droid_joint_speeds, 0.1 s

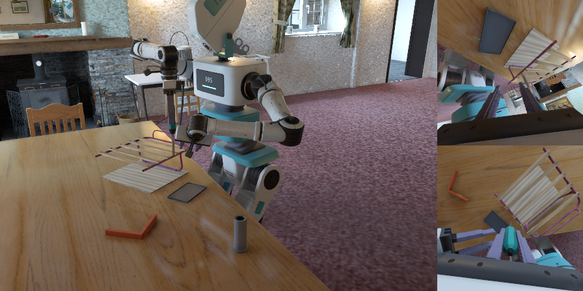R joints 116 7 -91 95 -65 90 -61, 364 41 1045, 1 1 -100, -51 -86 -1, 28. L joints 55 63 -57 109 -52 79 -91, 346 134 953, -30 -75 -58, 83 -51 23, 51. Torso joints 335. Base. Camera 1086 1335 1477, -56 -76 -35, -80 60 -2

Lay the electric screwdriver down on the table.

[-0.26, -0.06, -0.20, 0.49, -0.32, -0.30, 0.10, 1.00, -0.34, -0.17, -0.05, -0.18, 0.45, -0.25, 0.18, 0.57, 0.000, 0.000, 0.000, 0.00]
